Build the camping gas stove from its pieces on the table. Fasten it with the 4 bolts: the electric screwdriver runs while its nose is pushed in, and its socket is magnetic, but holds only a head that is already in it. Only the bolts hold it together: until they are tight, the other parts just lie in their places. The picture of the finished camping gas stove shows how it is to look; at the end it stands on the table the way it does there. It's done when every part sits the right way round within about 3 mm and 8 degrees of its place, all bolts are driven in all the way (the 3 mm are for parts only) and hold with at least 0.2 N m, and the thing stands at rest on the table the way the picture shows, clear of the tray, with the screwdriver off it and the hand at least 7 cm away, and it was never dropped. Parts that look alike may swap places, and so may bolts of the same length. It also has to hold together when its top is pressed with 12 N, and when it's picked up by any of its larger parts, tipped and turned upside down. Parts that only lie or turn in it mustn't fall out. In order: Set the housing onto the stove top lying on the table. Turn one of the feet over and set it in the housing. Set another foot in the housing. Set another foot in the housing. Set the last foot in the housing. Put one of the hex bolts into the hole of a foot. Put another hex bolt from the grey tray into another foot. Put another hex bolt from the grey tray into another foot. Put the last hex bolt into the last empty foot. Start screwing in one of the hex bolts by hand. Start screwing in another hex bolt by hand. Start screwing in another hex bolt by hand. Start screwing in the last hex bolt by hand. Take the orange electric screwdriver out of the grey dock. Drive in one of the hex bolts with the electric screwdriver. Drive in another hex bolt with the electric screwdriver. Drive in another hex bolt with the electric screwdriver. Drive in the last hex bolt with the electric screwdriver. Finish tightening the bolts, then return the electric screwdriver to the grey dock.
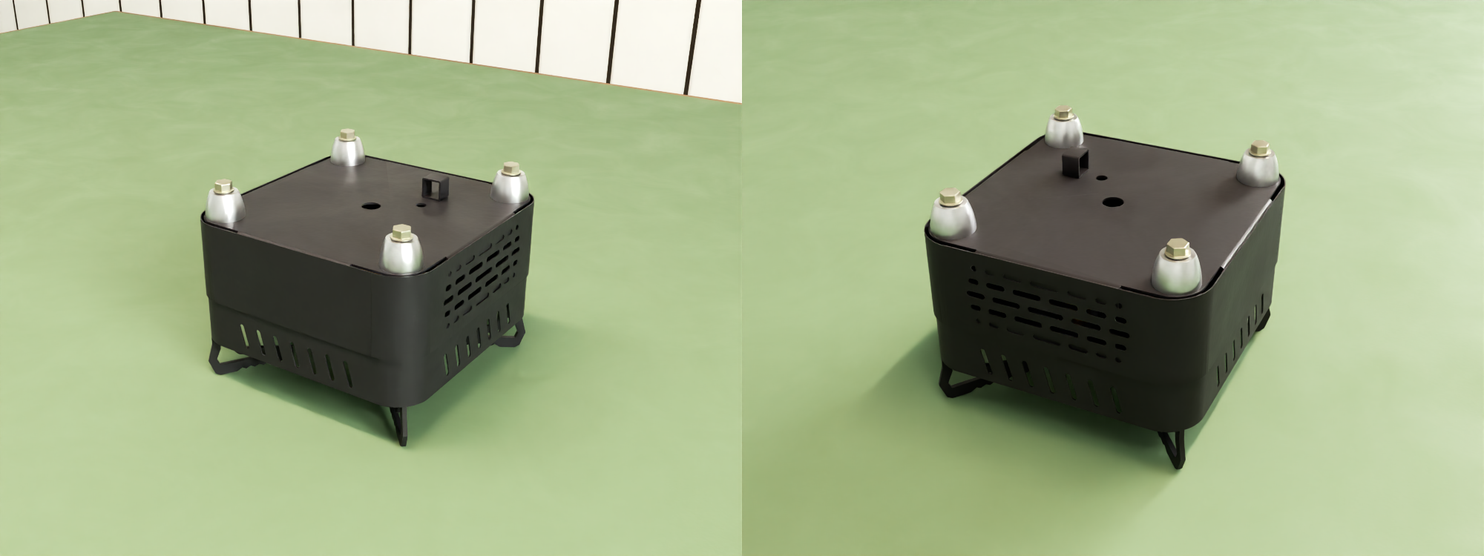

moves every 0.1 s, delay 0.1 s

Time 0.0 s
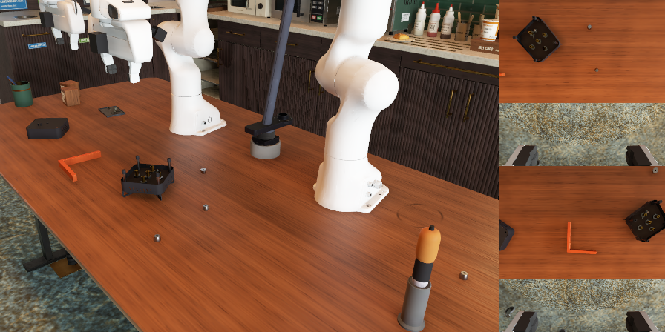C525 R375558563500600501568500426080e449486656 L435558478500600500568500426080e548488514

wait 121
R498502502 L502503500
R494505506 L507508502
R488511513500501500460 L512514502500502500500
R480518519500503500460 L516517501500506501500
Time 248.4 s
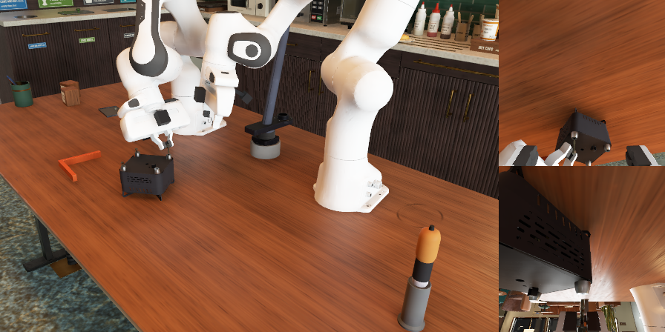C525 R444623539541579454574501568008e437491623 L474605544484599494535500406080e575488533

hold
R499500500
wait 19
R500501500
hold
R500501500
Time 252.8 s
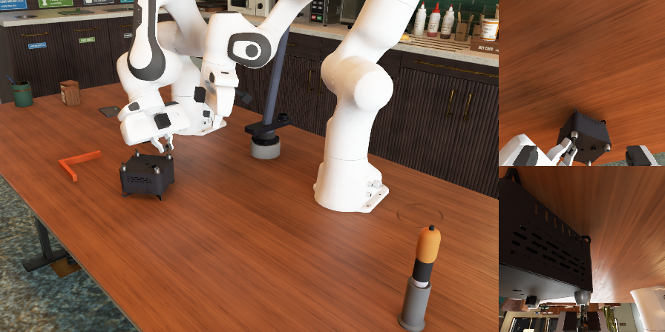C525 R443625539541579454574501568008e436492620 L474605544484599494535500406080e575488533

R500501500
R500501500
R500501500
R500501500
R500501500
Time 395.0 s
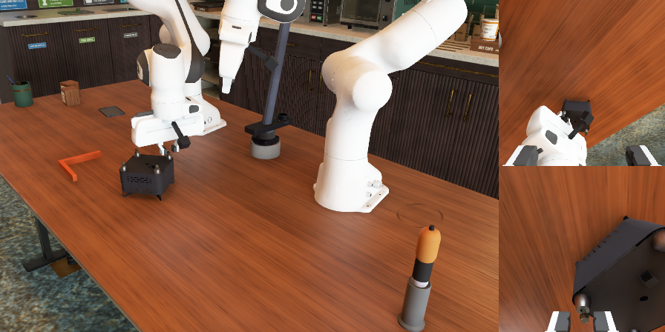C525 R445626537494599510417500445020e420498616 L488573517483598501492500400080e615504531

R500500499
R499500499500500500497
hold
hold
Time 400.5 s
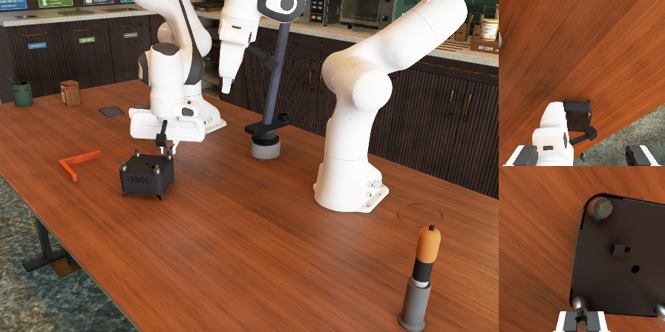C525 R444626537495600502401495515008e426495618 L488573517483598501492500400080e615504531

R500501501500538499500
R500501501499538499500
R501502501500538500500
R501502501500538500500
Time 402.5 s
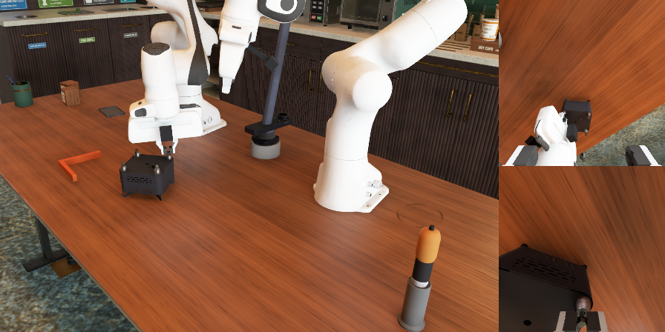C525 R444627538504600500600496507008e436493618 L488573517483598501492500400080e614504531

R501502499500537500500
R501502499500538500500
R501502499499538499500
R501502499499538499500
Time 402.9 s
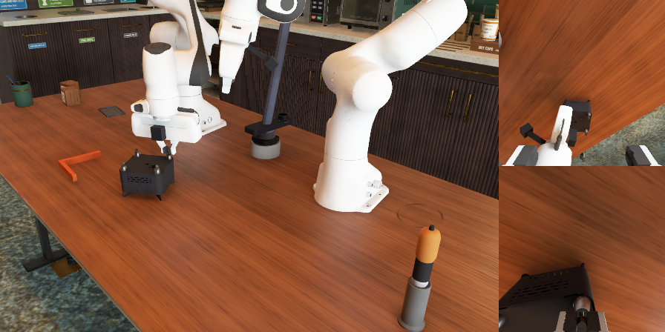C525 R445627538503600498591496458008e437493619 L488573517483598501492500400080e615504531

R500502499500538500500
R500502499500538500500
R500503499500538500500
R500503499500537500500
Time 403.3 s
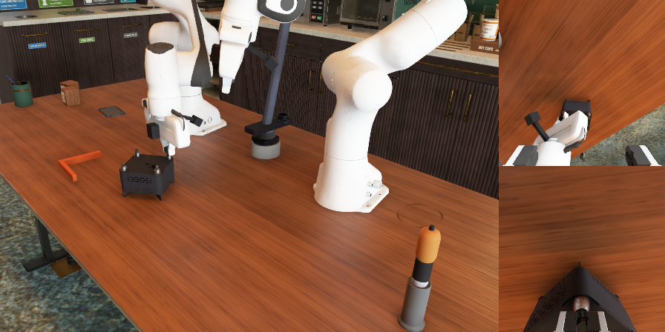C525 R445627538502600496553496415008e439493619 L488573517483598501492500400080e614504531

R500502500500537499500
R500502500499537499500
R500502500500534500500
R500503500500529500508
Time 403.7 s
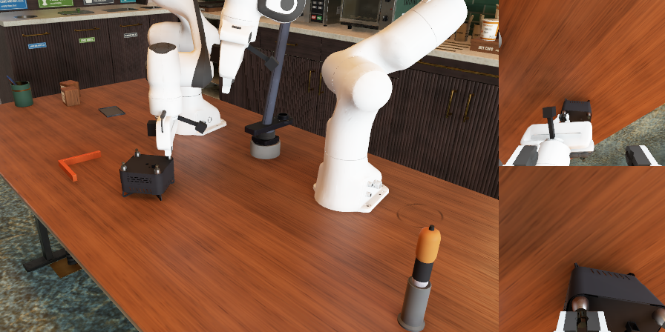C525 R445627537499600495499495400008e440493618 L488573517483598501492500400080e614504531

R500503500500518500500
hold
R501499500
R500497500500498500500
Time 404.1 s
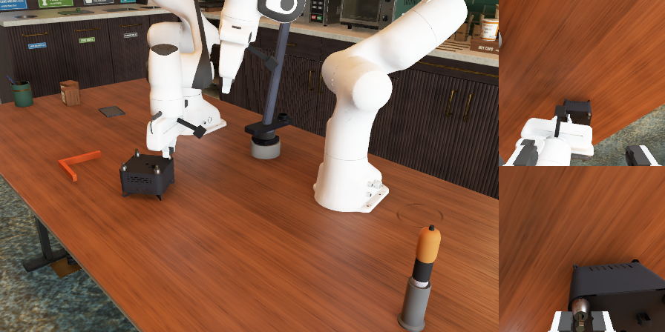C525 R445627537498600496477496403016e441493618 L488573517483598501492500400080e615504531

R500497500501490500500
R500498501501479499500
R500499500502469500500
R500500500503465500500
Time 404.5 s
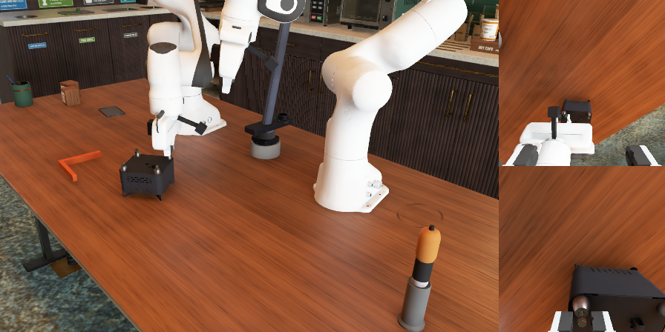C525 R445626537500600497506497400016e441493618 L488573517483598501492500400080e615504531

R500500500503463500500
R500500500501463500500
R500500501500463501500
R500500501500463501500
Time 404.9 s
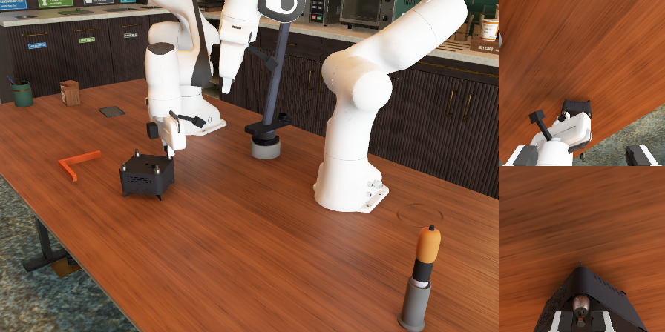C525 R445627538500600500559500419016e439493618 L488573517483598501492500400080e615504531

R499500500500463500500
R499500500500463500500
R500500500500463501500
R500500500500463501500
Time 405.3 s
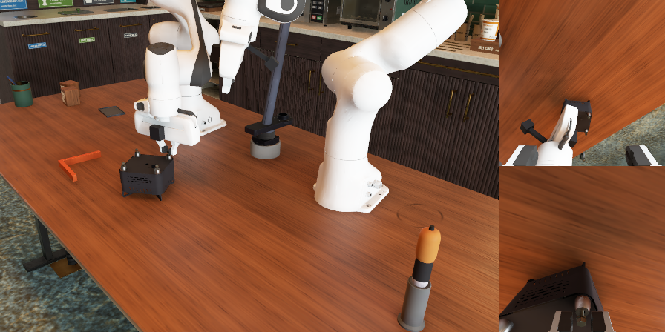C525 R445626538500600500593500464016e438493618 L488573517483598501492500400080e615504531

R500500500500463500500
R500500500500463500500
R500500500500464500500
R499500500500468500500
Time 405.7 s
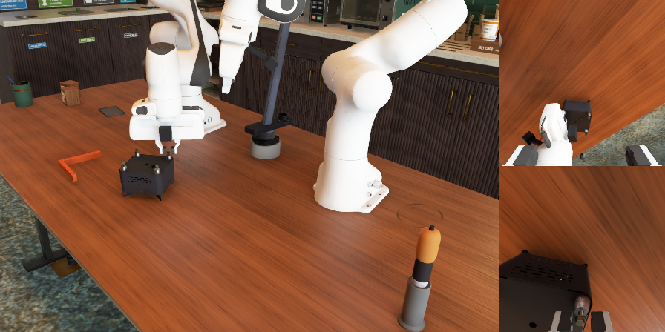C525 R445627538500600500599500514016e437493618 L488573517483598501492500400080e615504531

R500500500500473500500
R500500500500484500500
R500500500500494500500
hold
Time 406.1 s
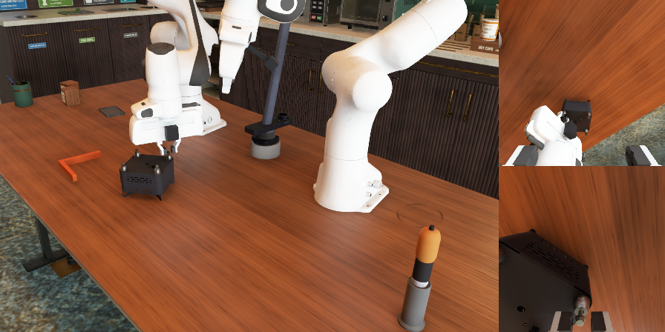C525 R445627538500600500589500546016e436493618 L488573517483598501492500400080e615504531

hold
hold
hold
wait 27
R500500500500493501500
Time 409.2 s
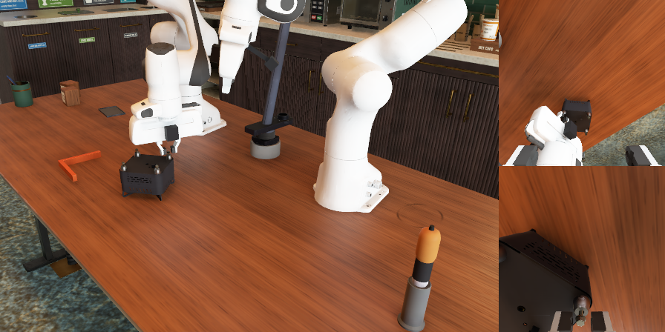C525 R445627538500600500589500546016e436493618 L488573517483598501492500400080e615504531

R500500500500482501500
R500500500500469500500
R500500501500458500500
R499500501500453500500
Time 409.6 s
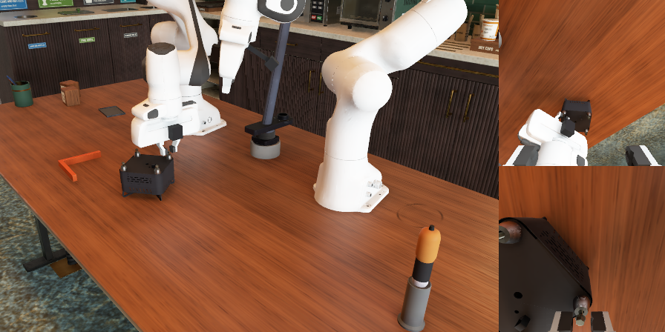C525 R444627538500600500561500579016e435493618 L488573517483598501492500400080e615504531

R500500500500451500500
R500500500500451500500
R500500500500451500500
R499500500500452500500
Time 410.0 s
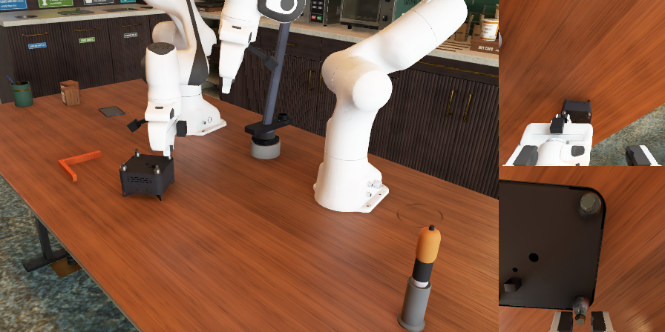C525 R444626538500600500490500600016e433493618 L488573517483598501492500400080e615504531

R500500499500452500500
R500500500500452500500
R500501500500451500500
R500500500500451500500
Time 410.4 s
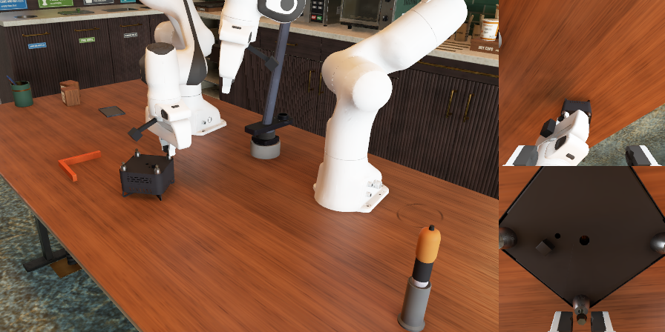C525 R444626538500600500432500573016e430494618 L488573517483598501492500400080e615504531

R500500500500452500500
R500500500500452500500
R500500500500452500500
R500500500500451500500
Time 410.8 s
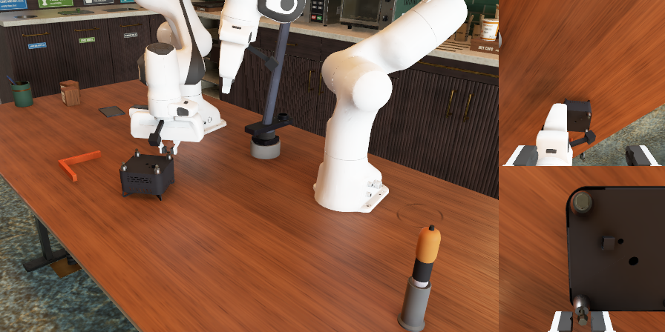C525 R444627538501600500400501507016e426495618 L488573517483598501492500400080e615504531

R500500500500451500500
R500500500500458500500
R500499499500467500500
R499500500500479500500
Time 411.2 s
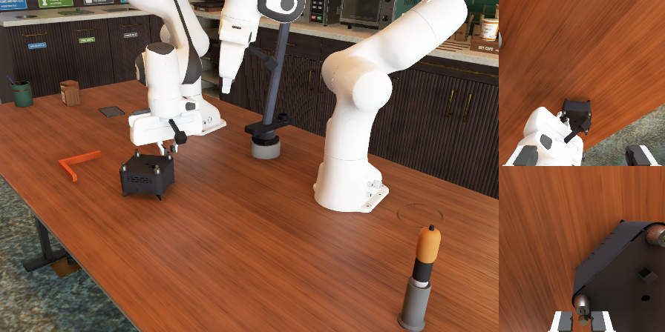C525 R445626538500600500422500438016e420496619 L488573517483598501492500400080e615504531

R499500500
hold
hold
hold
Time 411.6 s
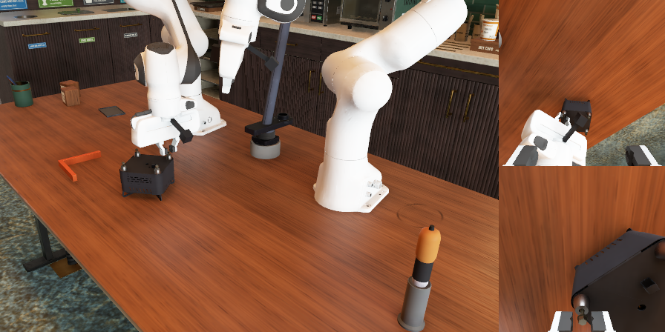C525 R444626537501600500426500432016e419496619 L488573517483598501492500400080e615504531

hold
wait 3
R500501501499500500497
hold
hold
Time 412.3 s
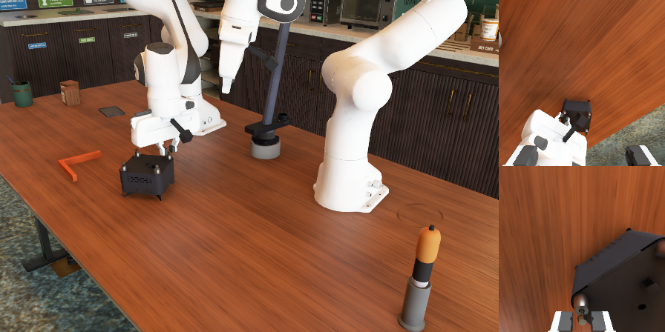C525 R444626538501600500426500433016e419496619 L488573517483598501492500400080e615504531

R501500499500500500497
hold
R500500500500500500497
hold
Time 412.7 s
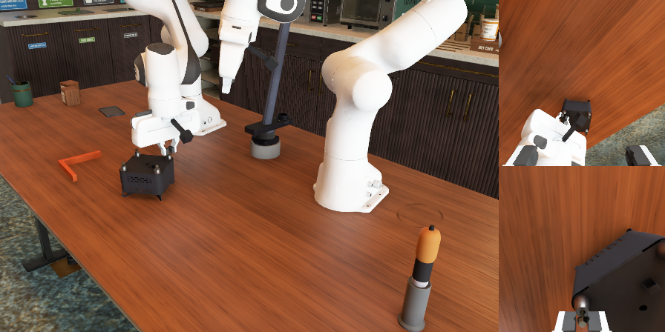C525 R445627538500600499426500433009e419496619 L488573517483598501492500400080e615504531

hold
hold
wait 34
R500501500501500499500
R500502500501507499500
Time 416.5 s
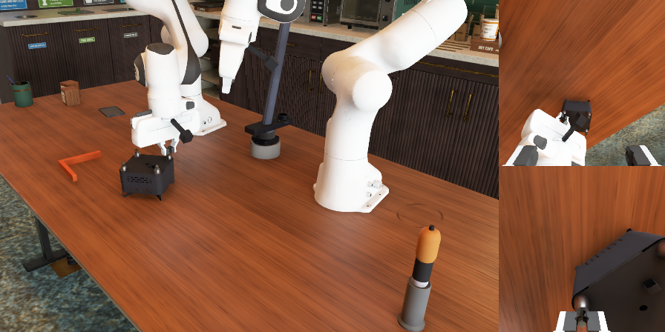C525 R444627538501600500426501433008e419496619 L488573517483598501492500400080e615504531

R500503500500518499500
R501502500500529500500
R501502501500535500500
R501501501500538500500
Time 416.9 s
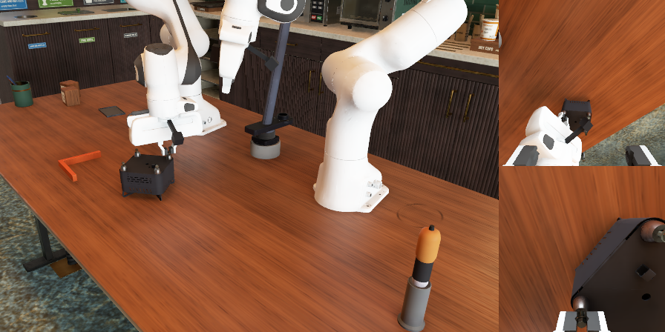C525 R444627537501600499406501466008e422496618 L488573517483598501492500400080e615504531

R501501501500539500500
R501502501500538500500
R501502501500538500500
R501502501500538500500
